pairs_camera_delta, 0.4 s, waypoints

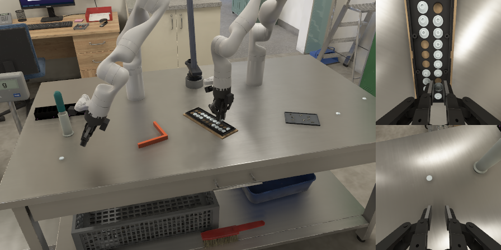R -392 53 1222, -46 72 51, 6 -55 83, 26. L 144 -42 1387, 2 84 54, 78 -36 52, 18. Camera 778, -2 -84 -54

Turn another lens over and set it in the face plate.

R: position x=-84 y=+29 z=-4 rotation rx=+1.2 ry=-6.4 rz=+13.7 | L: position x=+2 y=+4 z=+2 rotation rx=+0.1 ry=-0.2 rz=-0.1 grip=-4
